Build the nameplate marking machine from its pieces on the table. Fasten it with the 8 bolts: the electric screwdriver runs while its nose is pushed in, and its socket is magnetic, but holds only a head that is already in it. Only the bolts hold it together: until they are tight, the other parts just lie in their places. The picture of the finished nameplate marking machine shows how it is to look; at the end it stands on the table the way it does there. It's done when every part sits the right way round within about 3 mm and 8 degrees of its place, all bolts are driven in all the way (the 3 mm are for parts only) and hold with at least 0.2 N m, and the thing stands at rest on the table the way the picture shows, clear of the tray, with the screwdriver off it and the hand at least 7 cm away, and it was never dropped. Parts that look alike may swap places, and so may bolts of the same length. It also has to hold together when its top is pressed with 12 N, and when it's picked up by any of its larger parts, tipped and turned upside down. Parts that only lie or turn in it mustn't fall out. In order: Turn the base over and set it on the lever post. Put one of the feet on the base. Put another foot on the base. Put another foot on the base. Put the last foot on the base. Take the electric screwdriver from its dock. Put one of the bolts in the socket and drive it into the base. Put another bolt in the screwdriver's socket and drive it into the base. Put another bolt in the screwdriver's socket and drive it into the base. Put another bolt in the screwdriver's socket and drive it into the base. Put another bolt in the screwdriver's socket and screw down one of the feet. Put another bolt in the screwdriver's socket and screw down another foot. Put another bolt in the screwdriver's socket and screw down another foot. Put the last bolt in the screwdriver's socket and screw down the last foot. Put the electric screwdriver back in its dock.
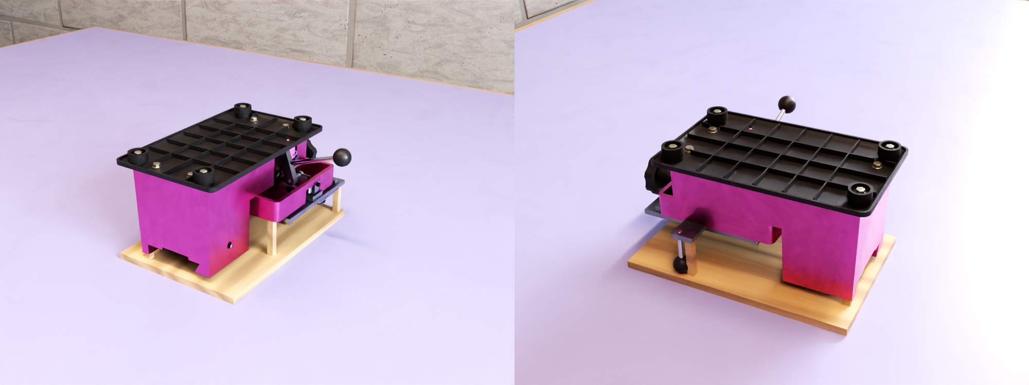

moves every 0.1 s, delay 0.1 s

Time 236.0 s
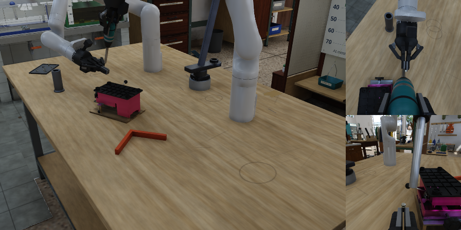C527 R427616581582529451449500414002e375533667 L437571567475593527549488586037e533474533

L489495519489500490500
L488495521488500490500
L488496519488500490500
L490497518489500490500
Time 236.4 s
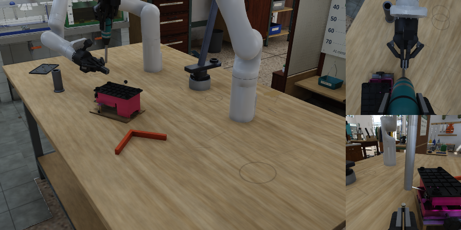C527 R427616581582529451449500414002e375533667 L432568576491599508548497588037e515483548

L493499514492500492500
L495502509495500495500
L497504504497500498500
L499504502
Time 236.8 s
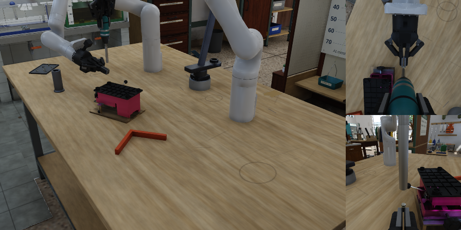C527 R427616581582529451448500414002e375533667 L429569580499600499547501588037e505491555

hold
hold
hold
hold
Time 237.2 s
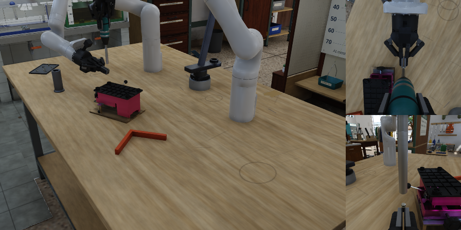C527 R427616581582529451448500414002e375533667 L429570580499600499548501588037e505491555

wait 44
L500501500
L500504500
L500507500
L500509500
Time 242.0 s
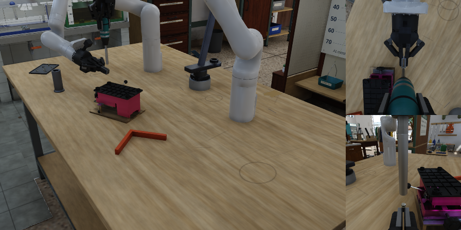C527 R427616581582529451448500414002e375533667 L429571580499600499548501588037e505491555

L500509501
R500499500 L500506501
hold
L500500500
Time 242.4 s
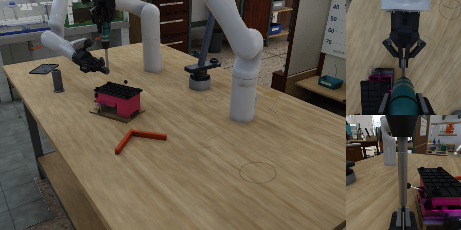C527 R427616581582529451448500414002e375533667 L429575580499600499548501588037e505491556

L500501499
L500502499
hold
L500502500
